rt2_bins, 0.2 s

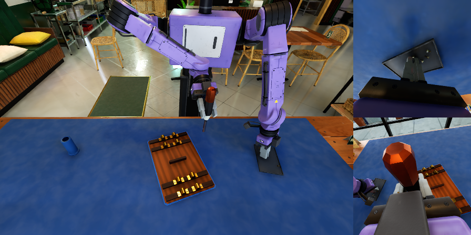R 514 31 229, 83 22 -51, 26 -97 0, 35. L 522 314 20, 18 18 -97, -70 71 0, 4. Base. Camera 989 -58 634, -74 -5 -68, -9 100 2

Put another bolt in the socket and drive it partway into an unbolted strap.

0 128 128 128 128 128 128 184 128 128 126 128 128 128 235 128 128 128
